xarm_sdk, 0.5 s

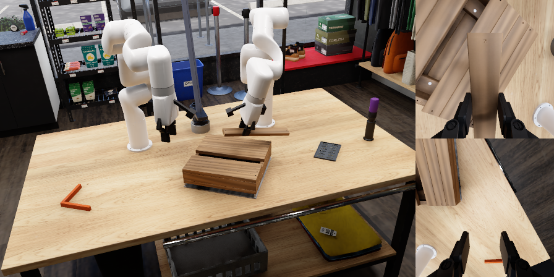R 580 -240 325, 0 0 -100, 83 -56 0, 45. L 405 105 191, -26 -20 -94, -96 3 26, 37. Camera 1753 -376 946, -85 20 -49, 26 96 -6
right.set_servo_cartesian([579.8, -239.6, 324.6, 179.9, -0.2, 55.6])
right.set_gripper_position(431)
left.set_servo_cartesian([405.0, 105.0, 190.9, 164.4, -11.5, -88.6])
left.set_gripper_position(354)

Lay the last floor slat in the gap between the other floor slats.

right.set_servo_cartesian([579.8, -239.7, 324.6, 180.1, -0.1, 55.5])
left.set_servo_cartesian([413.9, -9.0, 168.3, 177.7, -3.3, -116.5])
left.set_gripper_position(265)
